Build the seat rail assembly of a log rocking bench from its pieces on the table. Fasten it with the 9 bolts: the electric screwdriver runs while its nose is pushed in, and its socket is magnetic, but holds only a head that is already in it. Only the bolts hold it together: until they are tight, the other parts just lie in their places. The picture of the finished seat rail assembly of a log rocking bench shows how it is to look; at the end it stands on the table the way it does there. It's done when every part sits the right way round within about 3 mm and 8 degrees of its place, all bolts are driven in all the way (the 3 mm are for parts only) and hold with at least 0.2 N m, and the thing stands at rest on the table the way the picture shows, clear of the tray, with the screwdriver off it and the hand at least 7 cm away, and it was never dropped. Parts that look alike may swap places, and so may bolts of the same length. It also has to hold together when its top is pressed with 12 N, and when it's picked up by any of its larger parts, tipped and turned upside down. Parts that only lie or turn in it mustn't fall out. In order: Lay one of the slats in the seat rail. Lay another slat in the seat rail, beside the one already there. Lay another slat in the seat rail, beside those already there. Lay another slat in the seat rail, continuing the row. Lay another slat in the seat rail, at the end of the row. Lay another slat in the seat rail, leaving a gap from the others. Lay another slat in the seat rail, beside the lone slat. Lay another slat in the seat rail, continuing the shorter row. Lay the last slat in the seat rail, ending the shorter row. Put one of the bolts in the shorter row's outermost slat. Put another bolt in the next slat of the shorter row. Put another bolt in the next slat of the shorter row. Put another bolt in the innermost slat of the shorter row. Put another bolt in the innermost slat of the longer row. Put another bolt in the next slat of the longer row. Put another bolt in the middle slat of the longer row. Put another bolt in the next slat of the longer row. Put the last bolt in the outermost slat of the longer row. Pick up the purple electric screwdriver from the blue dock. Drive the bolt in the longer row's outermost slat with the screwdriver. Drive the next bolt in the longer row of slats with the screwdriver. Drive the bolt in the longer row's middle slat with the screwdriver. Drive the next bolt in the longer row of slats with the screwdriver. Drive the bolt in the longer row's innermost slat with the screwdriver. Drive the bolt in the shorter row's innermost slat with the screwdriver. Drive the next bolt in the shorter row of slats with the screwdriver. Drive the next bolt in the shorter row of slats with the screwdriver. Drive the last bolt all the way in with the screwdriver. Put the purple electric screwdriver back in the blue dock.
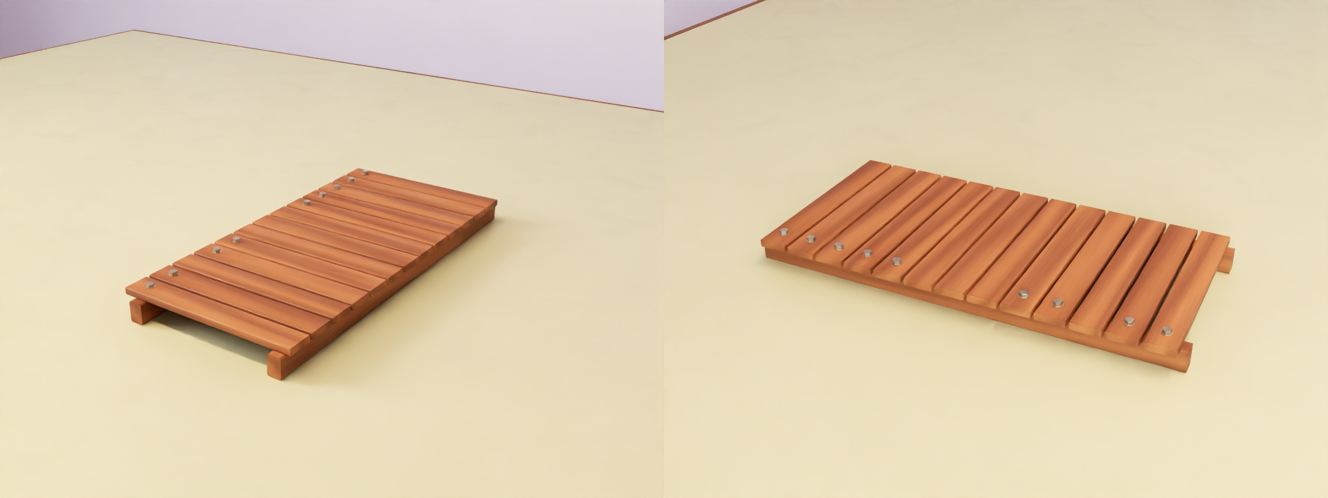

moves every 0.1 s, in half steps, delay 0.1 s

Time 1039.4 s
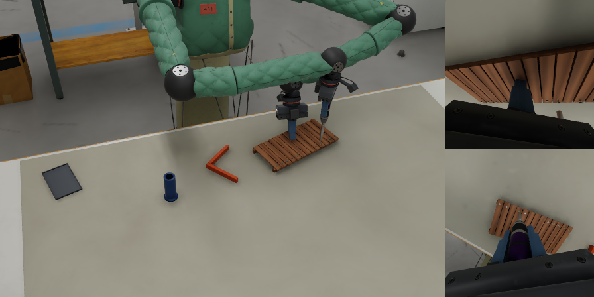C542 R592792623500600500463500407029e467744606 L567828629506591458599500514000e670746710

hold
hold
hold
hold
hold
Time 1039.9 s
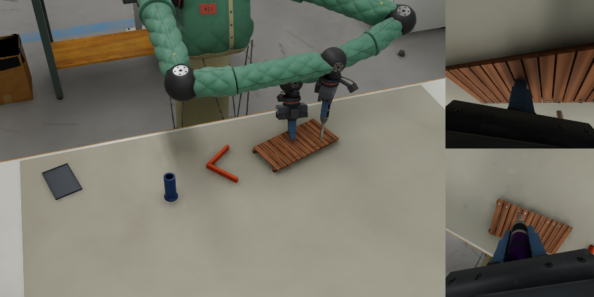C542 R592792623500600500463500407029e467744606 L567828629506591458599500514000e670746710

hold
hold
hold
hold
hold
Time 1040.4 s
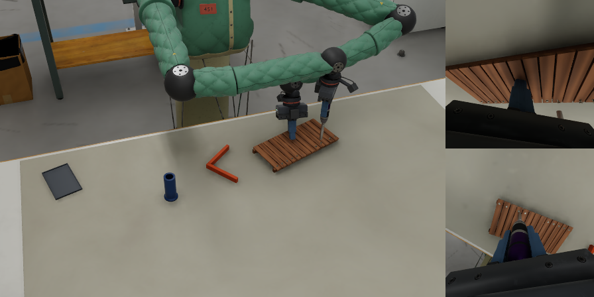C542 R592792623500600500463500407029e467744606 L567828629506591458599500514000e670746710

hold
hold
hold
hold
hold
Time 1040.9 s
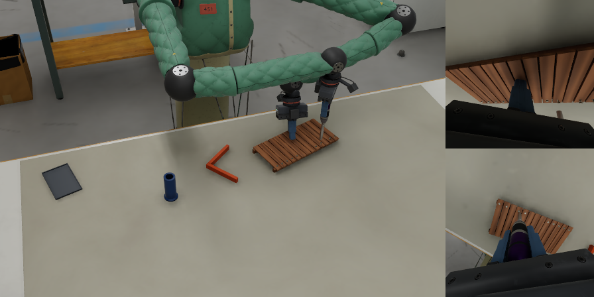C542 R592792623500600500463500407029e467744606 L567828629506591458599500514000e670746710

hold
hold
hold
hold
hold
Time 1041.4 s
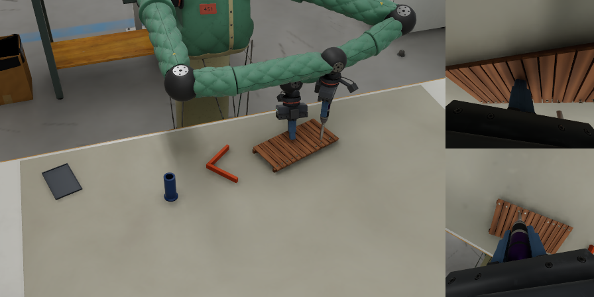C542 R592792623500600500463500407029e467744606 L567828629506591458599500514000e670746710

hold
hold
hold
hold
hold
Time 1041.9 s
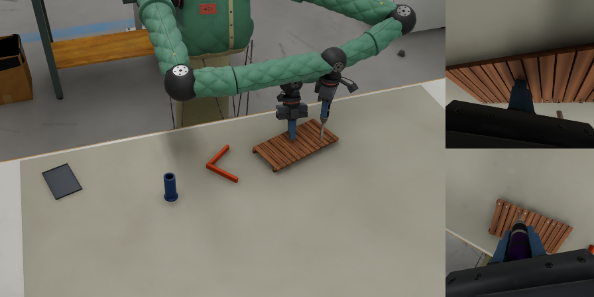C542 R592792623500600500463500407029e467744606 L567828629506591458599500514000e670746710

hold
hold
hold
hold
hold
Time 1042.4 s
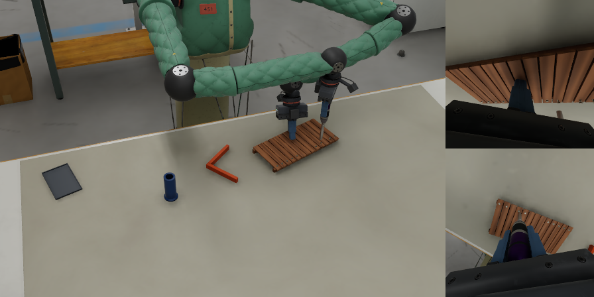C542 R592792623500600500463500407029e467744606 L567828629506591458599500514000e670746710

hold
hold
hold
hold
hold
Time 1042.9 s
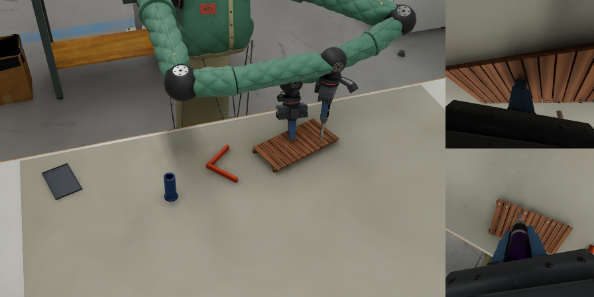C542 R592792623500600500463500407029e467744606 L567828629506591458599500514000e670746710

hold
hold
hold
hold
hold
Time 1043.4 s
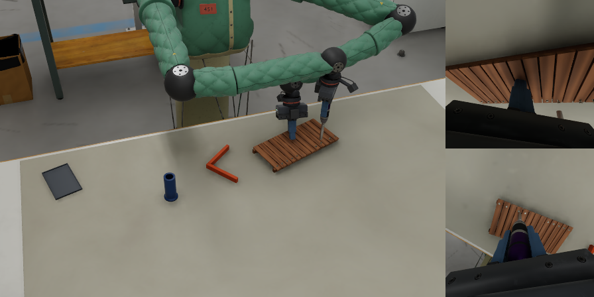C542 R592792623500600500463500407029e467744606 L567828629506591458599500514000e670746710

hold
hold
hold
hold
hold
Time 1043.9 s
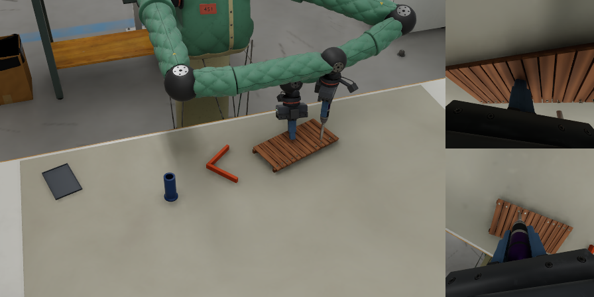C542 R592792623500600500463500407029e467744606 L567828629506591458599500514000e670746710

hold
hold
hold
hold
hold
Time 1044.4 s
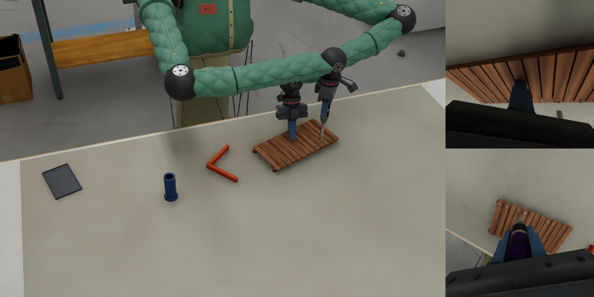C542 R592792623500600500463500407029e467744606 L567828629506591458599500514000e670746710

hold
hold
hold
hold
hold
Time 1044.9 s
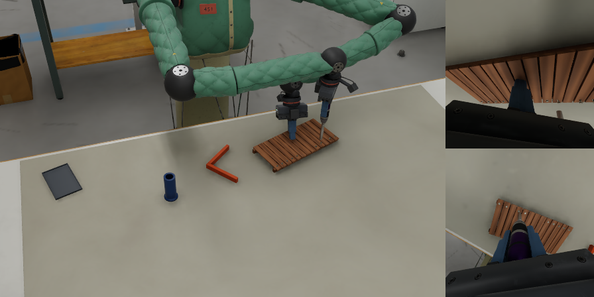C542 R592792623500600500463500407029e467744606 L567828629506591458599500514000e670746710

hold
hold
hold
hold
hold
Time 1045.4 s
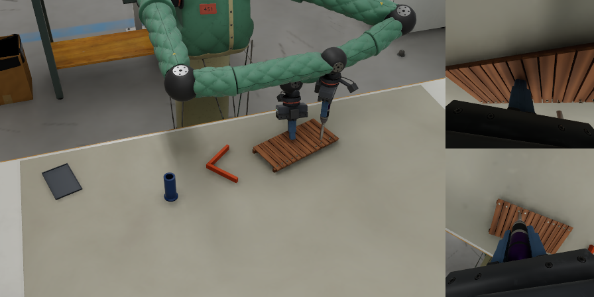C542 R592792623500600500463500407029e467744606 L567828629506591458599500514000e670746710

hold
hold
hold
hold
hold
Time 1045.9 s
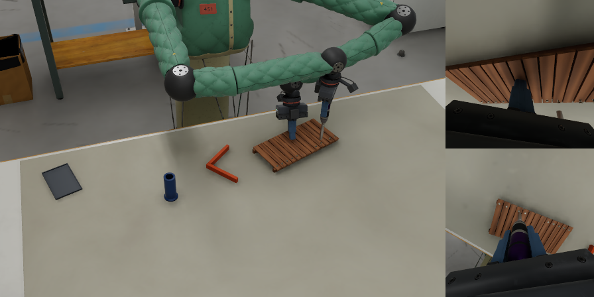C542 R592792623500600500463500407029e467744606 L567828629506591458599500514000e670746710

hold
hold
R501502501
R506512503
R506516503
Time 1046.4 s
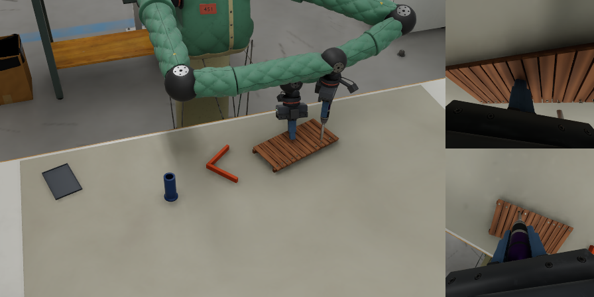C542 R593793623500600500463500407029e467744606 L567828629506591458599500514000e670746710

R501514501
R497506503
R497502503
hold
R499498501
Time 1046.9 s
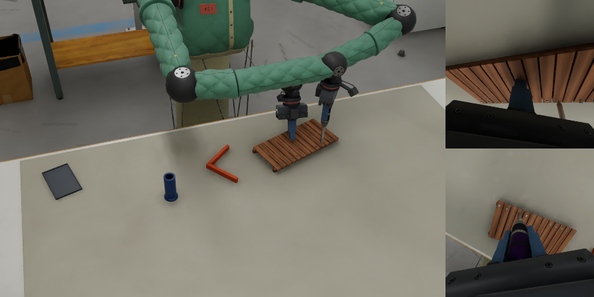C542 R594797623500600500463500407029e468746606 L567828629506591458599500514000e670746710

R496498502
R496498502
hold
R499498501
hold
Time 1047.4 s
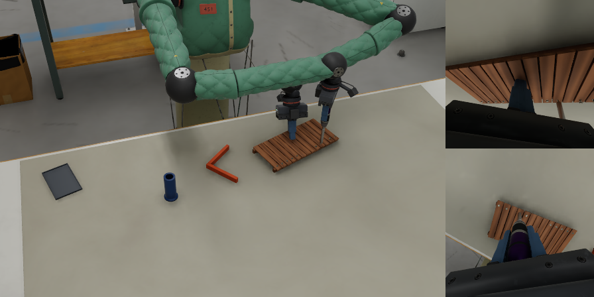C542 R593797623500600500463500407029e468747606 L567828629506591458599500514000e670746710

hold
hold
hold
R497496500
R496498499
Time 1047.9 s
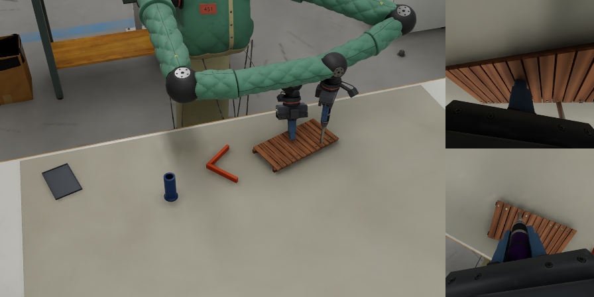C542 R593797623500600500463500407029e468747606 L567828629506591458599500514000e670746710

hold
hold
hold
hold
hold
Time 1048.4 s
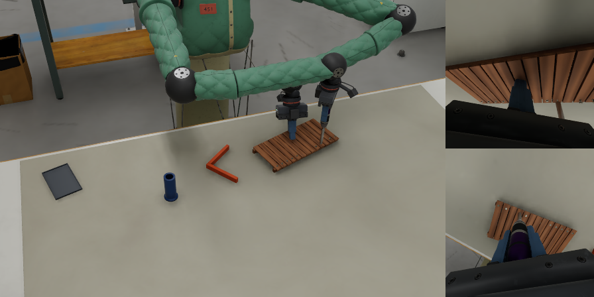C542 R593797623500600500463500407029e468747606 L567828629506591458599500514000e670746710

hold
hold
hold
hold
R499502501
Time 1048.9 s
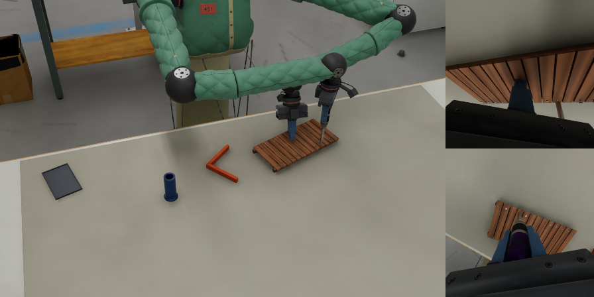C542 R593797623500600500463500407029e468747606 L567828629506591458599500514000e670746710

R499504501
R497506500
R497506500
hold
hold
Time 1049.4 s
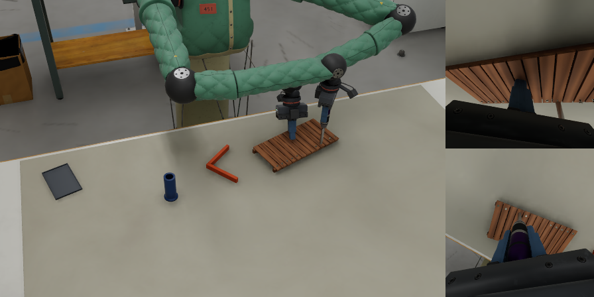C542 R593798623500600500463500407029e468747606 L567828629506590458599500514000e670746710

R499506501
R500506503
hold
R499506501
hold
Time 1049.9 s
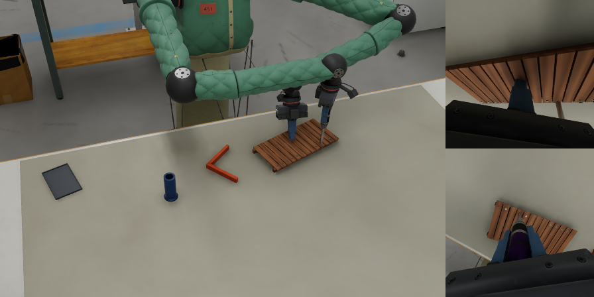C542 R593798623500600500463500407029e468747606 L567828629506590458599500514000e670746710

R497506500
hold
hold
R499506501
hold
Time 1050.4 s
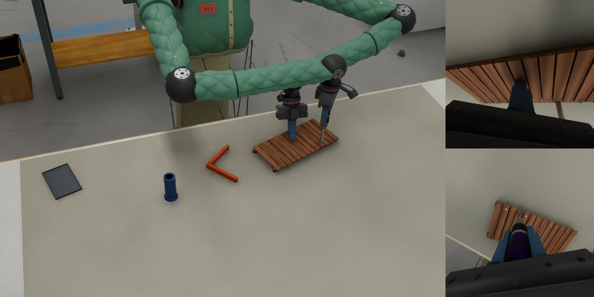C542 R593799622500600500463500407029e468748606 L567828629506591458599500514000e670746710

hold
R499506501
hold
hold
R497506500
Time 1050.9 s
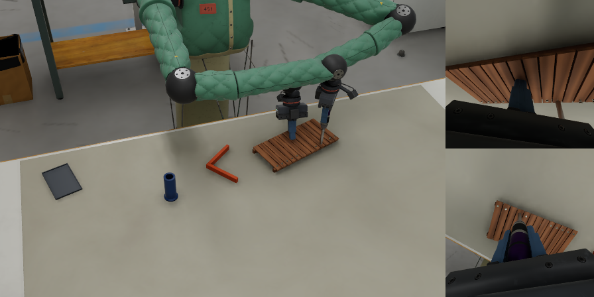C542 R593799623500600500463500407029e468748606 L567828629506591458599500514000e670746710

hold
hold
R499506501
hold
R499506501
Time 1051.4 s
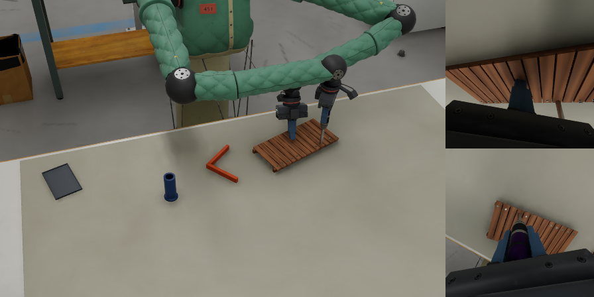C542 R593799622500600500463500407029e468748606 L567828629506591458599500514000e670746710

hold
hold
R499506501
hold
R499508501
